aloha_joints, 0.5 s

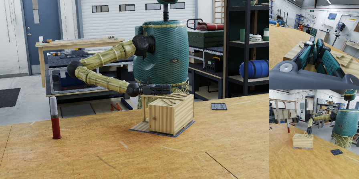R joints 37 75 121 121 -120 16 -172, 697 -242 194, 68 73 8, 73 -68 2, 6. Torso joints 610. Base. Camera 2424 -895 626, -94 25 -22, 26 96 -5
[0.646, 1.312, 2.117, 2.120, -2.092, 0.275, -3.008, 0.06, 0.610, 0.000, 0.000, 0.000]

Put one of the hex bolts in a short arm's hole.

[0.647, 1.313, 2.116, 2.120, -2.094, 0.277, -3.005, 0.19, 0.610, 0.000, 0.000, 0.000]
